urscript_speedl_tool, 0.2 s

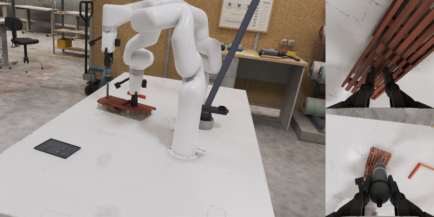R -254 335 1557, 1 100 -1, 10 1 99, 35. L -99 520 1482, -1 100 0, -19 0 98, 20. Camera 593, 4 35 94, 99 -10 0

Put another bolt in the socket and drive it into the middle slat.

speedl(in_tool([0.002, 0.000, 0.002, 0.00, 0.00, 0.00]), a=5) # right
rq_move(198) # right
speedl(in_tool([0.000, 0.000, 0.000, 0.00, 0.00, 0.00]), a=5) # left
rq_move(198) # left
